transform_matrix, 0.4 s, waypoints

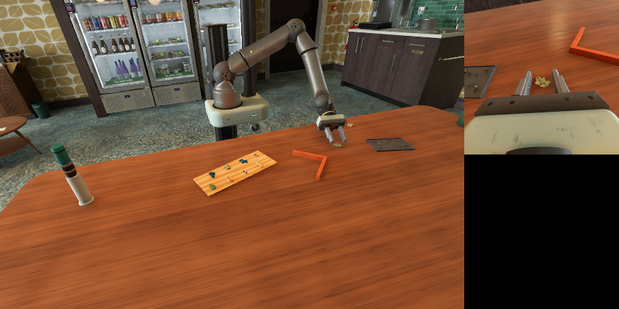R 475 380 32, 89 -17 -42, -19 -98 0, 42. Base. Camera 1218 -214 522, -84 15 -53, 22 97 -8
matrix: 0.413 -0.189 0.891 0.475 -0.081 -0.982 -0.171 0.380 0.907 -0.001 -0.421 0.032; gripper: 0.042
base: 0.000 0.000 0.000

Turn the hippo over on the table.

matrix: 0.413 -0.189 0.891 0.474 -0.081 -0.982 -0.171 0.381 0.907 -0.001 -0.421 0.013
